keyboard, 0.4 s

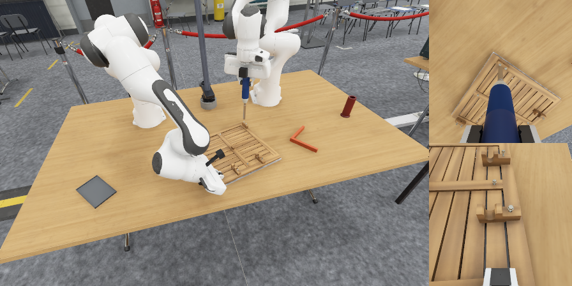R -11 674 579, 71 63 33, 43 -1 -90, 0. L 120 446 922, 0 100 0, 90 0 -45, 33. Camera 1467, -3 65 76, 100 5 0

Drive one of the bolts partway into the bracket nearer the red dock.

L> f12 w3 x33
